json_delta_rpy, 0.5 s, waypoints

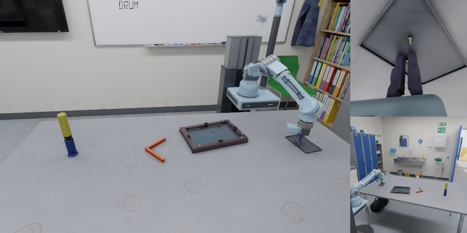R 715 -7 776, 0 0 -100, 38 92 0, 6. Base. Camera 1537 -765 1414, -87 11 -48, 12 99 0

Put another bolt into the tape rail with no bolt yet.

{"arm": {"position": {"x": 0.7, "y": 1.3, "z": 3.0}, "grip": 0.29}}
